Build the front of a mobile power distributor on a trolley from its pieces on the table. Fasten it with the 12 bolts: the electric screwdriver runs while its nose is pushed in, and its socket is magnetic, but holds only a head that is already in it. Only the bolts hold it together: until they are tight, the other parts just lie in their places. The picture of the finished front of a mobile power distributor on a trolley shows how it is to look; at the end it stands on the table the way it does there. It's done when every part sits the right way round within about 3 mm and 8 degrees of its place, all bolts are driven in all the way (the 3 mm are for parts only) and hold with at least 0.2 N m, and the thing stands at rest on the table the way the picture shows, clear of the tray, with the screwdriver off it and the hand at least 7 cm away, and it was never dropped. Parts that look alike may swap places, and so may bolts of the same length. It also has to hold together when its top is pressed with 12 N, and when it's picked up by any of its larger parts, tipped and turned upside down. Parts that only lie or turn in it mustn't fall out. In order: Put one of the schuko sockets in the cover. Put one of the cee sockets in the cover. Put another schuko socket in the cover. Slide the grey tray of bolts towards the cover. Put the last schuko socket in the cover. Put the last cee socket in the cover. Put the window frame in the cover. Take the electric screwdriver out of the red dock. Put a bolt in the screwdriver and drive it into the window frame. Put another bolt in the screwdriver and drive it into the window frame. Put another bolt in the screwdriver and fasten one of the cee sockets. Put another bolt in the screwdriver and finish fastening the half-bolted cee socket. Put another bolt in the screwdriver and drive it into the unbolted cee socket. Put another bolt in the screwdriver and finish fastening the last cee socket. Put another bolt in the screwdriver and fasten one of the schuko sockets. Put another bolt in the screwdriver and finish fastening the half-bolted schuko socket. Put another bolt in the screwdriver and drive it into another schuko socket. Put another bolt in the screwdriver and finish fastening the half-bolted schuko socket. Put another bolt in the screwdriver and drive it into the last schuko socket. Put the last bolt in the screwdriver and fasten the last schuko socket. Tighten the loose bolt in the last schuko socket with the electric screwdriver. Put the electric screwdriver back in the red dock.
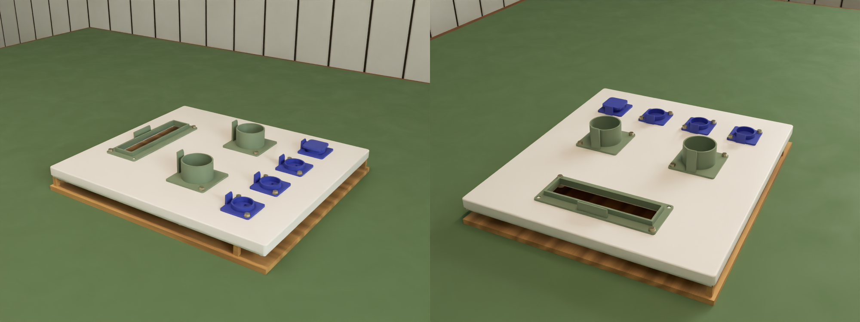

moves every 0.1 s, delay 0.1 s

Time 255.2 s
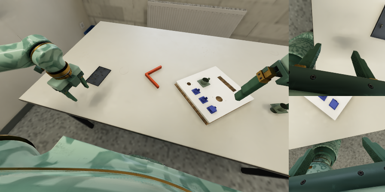C558 R572561283501600499596499473110e628518239 L427602320498600500539500592069e366536277 E515558

B492450501
B493454500
B493459500
B494465501
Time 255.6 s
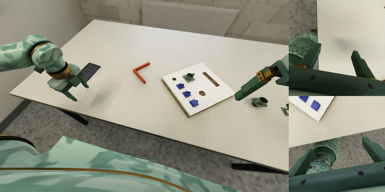C558 R572561283501600499596499473110e628518239 L427602320498600500539500592069e365536277 E515558

B496472501
B497479500
B498487500
B499494500
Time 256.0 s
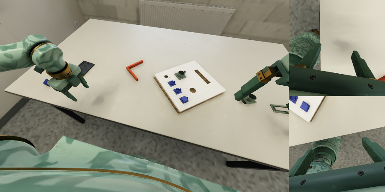C558 R572561283501600499596499474110e628518239 L427602320498600500539500592069e365536277 E515558

hold
hold
hold
hold
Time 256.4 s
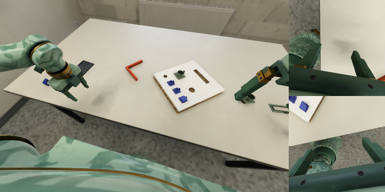C558 R572561283501600499596499473110e628518239 L428602320498600500539500592069e366536277 E515558

hold
hold
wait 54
L498499501500503501478
L491499505500511502500
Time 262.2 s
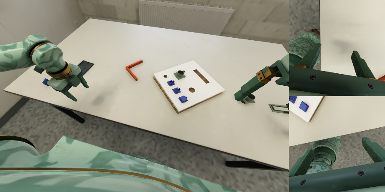C558 R572561283501600499596499473110e628518239 L427602320498600500540500592069e366536277 E515558

L482498510499520504500
L474498514498528506500
L470497517498535507500
L467496516497539508500
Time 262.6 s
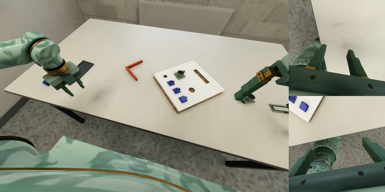C558 R572561283501600499596499473110e628518239 L419602324492600500568506573047e366535277 E515558

L465496515496542509500
L465497514494543509500
L465498514492542509500
L464499515491542510500
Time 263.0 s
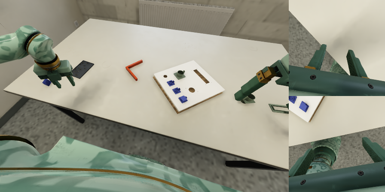C558 R572561283501600499596499473110e628518239 L402601328480598501596519519047e365535276 E515558

L464499516490542510500
L465499516488541509500
L465499517487541509500
L465501517486541509500
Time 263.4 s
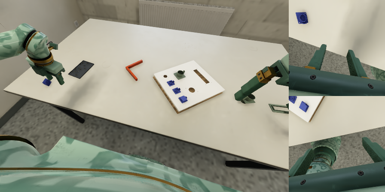C558 R572561283501600499596499473110e628518239 L384600334468595501585530457047e366536278 E515558

L464504517485540510500
L463508517483539510500
L465512517482538509500
L467517516483535509500e506502512
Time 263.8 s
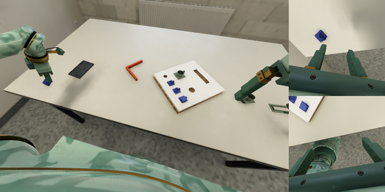C558 R572561283501600499596499473110e628518239 L366601343456590501541521412047e368537281 E515558

L471521514485530508500
L478521510488523506500
L486521506491516504500
L494518503496508502500
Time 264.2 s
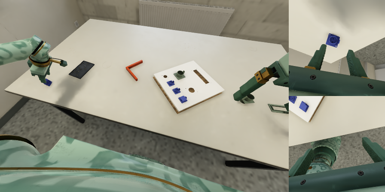C558 R572562283501600499596499473110e628518239 L354610350448585502502503400047e371540287 E515558

L498514501499503501500
L500507500
hold
hold
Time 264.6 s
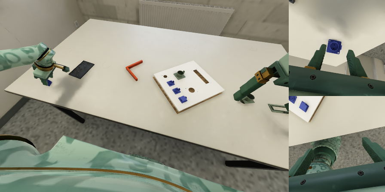C558 R572562283501600499596499473110e628518239 L353615351447585502497500400047e371541288 E515558

hold
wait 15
L499501500
L497504500
L496508501
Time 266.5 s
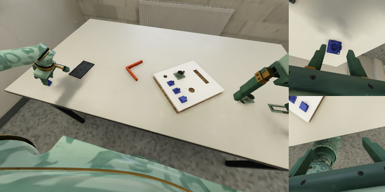C558 R572562283501600499596499473110e628518239 L353616351447585502497500400047e371541288 E515558

L494510501
L494510500
L495509500
L496507500
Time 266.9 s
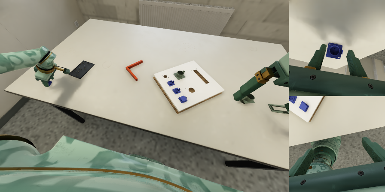C558 R572562283501600499596499473110e628518239 L350620352447585502497500400047e372543289 E515558

L496505500
hold
L499501500
L500500500501500500480
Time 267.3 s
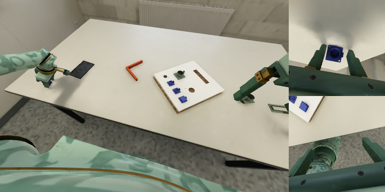C558 R572562283501600499596499473110e628518239 L349622352447585502497500400047e373543289 E515558

hold
L500499499500500500500
hold
hold
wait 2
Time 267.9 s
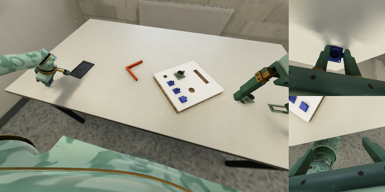C558 R572562283501600499596499473110e628518239 L349622352447585502497501400031e373543289 E515558

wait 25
L500498500
L502491500
L505483500502499500500
L512476501503496499500
L520471501505494499500
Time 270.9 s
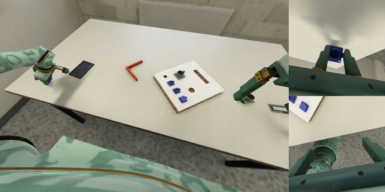C558 R572562283501600499596499473110e628518239 L352616352447585503499503400031e371541288 E515558

L529470502507492498500
L537472502509491497500
L543476502511489497500
L547481502512487497500
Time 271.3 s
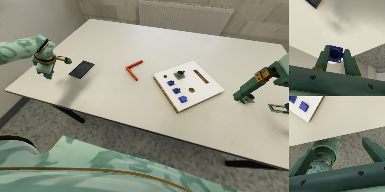C558 R572562283501600499596499473110e628518239 L367604352450586508513517402031e371539287 E515558

L550488504512486496500e508497515
L553494504512486495500
L554497504513486495500
L554499503513486495500
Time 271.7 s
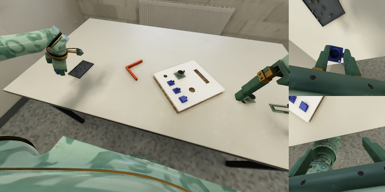C558 R572561282501600499596499473110e628517239 L390600352453587515534533412031e375537293 E515558

L554500503513486495500
L554500504513486494500e521502524
L554501503512486493500e524496525
L554500503512486493500e528492526
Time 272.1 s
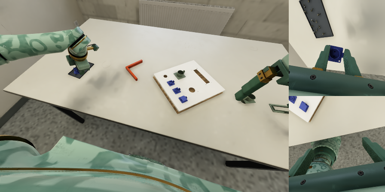C558 R572561283501600499596499473110e628517239 L414602353457587522555545429031e384538304 E515558

L554500503512486493500e531491527
L554500503512486493500e534490526
L554500504512486493500e536490524
L553498503512486492500e539489522
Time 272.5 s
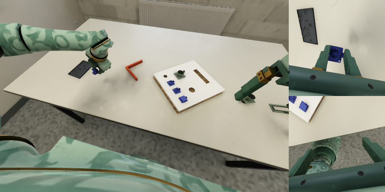C558 R572561283501600499596499474110e628517239 L439603355460587529572549451031e399534315 E515558

L553499503512486491500e539492519
L553499504511486491500e541494517
L553499503511486491500e543495515
L554499503511486491500
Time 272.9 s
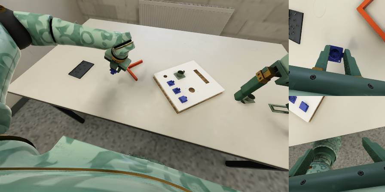C558 R572561283501600499596499473110e628517239 L463603356464586535586545476031e417530323 E515558

L554499503511486491500e545499509
L553499503511486491500
L553498503511486490500e545499503
L553499503510486489500
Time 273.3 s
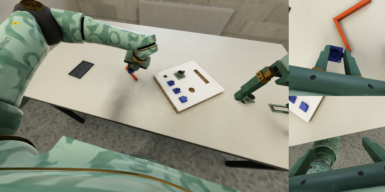C558 R572561283501600499596499473110e628518239 L487604358467585541594535502031e437531326 E515558

L553499504510487489500e546500498
L552499504510487490500
L552499504510487489500e546505491
L552501503510487489500e547505487
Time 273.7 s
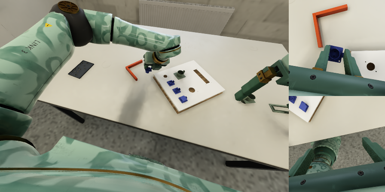C558 R572561283501600499596499473110e628517239 L511604360471583547595518526031e458532323 E515558

L547503503509489490500
L539506503508491491500
L527510503506493493500
L517512501504495496500
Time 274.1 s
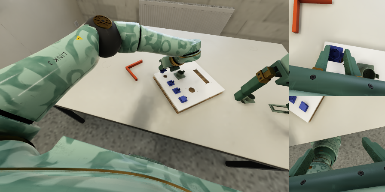C558 R572561283501600499596499473110e628517239 L529607362474581552591503541031e473538317 E515558

L508512500502498498500
L502511500
L500506500
hold
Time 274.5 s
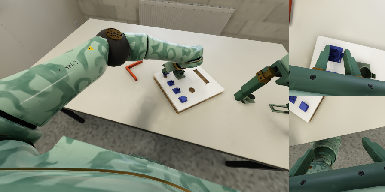C558 R572561283501600499596499474110e628518239 L532611362475581553590500543031e476541315 E515558

L499500500
L499500500
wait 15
L501501499
L501502498501500500500
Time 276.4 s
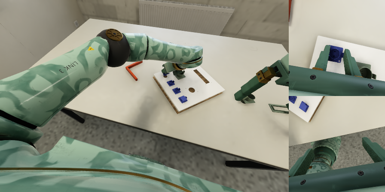C558 R572561283501600499596499473110e628518239 L531611363475581553590500543031e477542315 E515558

L502503498
L502503498501501500500
L501504498
L500504499
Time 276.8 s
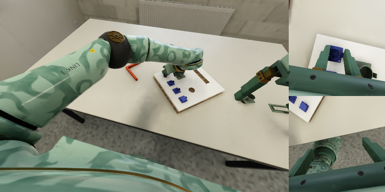C558 R572561283501600499596499473110e628518239 L532613362475580554591500542031e477543315 E515558

L500504500
L500505500
L500505499
L500505499
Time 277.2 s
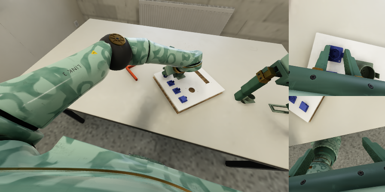C558 R572561283501600499596499473110e628518239 L532615362475580554591500542031e478544314 E515558

L500505499
L500505499
L500504499
L500503500
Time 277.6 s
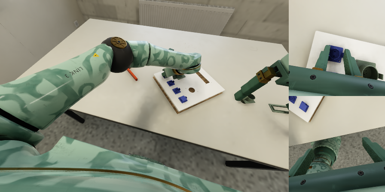C558 R572561283501600499596499473110e628518239 L532618362475580554591500542031e478546314 E515558

L500502500
L500502499
L500502499
L499503500
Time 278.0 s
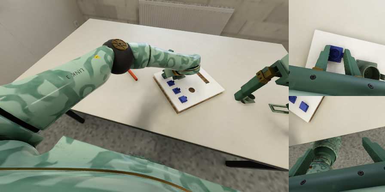C558 R572561283501600499596499473110e628518239 L533619362475580554591500542031e478547313 E515558

hold
L500500500
hold
hold
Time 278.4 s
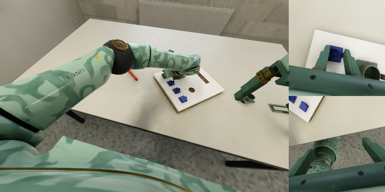C558 R572561283501600499596499473110e628518239 L533619362475580554591500542031e479547313 E515558

hold
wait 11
L499500499500500500515
hold
hold
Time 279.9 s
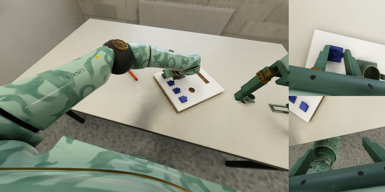C558 R572561283501600499596499473110e628518239 L533619362475580554591500542046e478547314 E515558

hold
hold
L500499500
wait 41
L500497498
L501491494e500489502
L499485491499500500500
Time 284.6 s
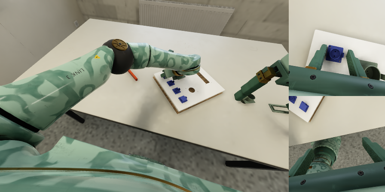C558 R572561283501600499596499473110e628518239 L533618361475580554591500542046e478545314 E515558

L493478489497500499500
L483476487495500498500
L473476487493499497500
L465478486491499496500
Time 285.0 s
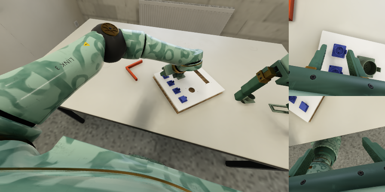C558 R572561283501600499596499473110e628518239 L528609356477583551591500542046e468535320 E515558

L458482486490500495500
L453488485489500495500
L451493485487499495500
L450494486487499495500
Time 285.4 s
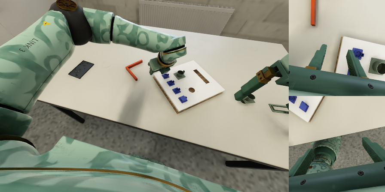C558 R572561283501600499596499473110e628518239 L510602350483591538591499542046e443530326 E515558

L450494485488500495500
L450494484488500495500e442496493
L451491484487500495500
L452489484488500495500
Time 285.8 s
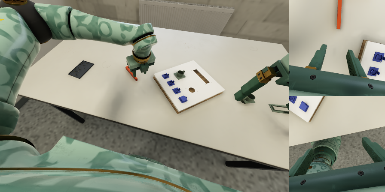C558 R572561283501600499596499473110e628518239 L489599343491597521591499542046e418528323 E515558

L455489486489500496500e450503481
L459490488490500496500
L467491490491499497500
L477493492494499498500
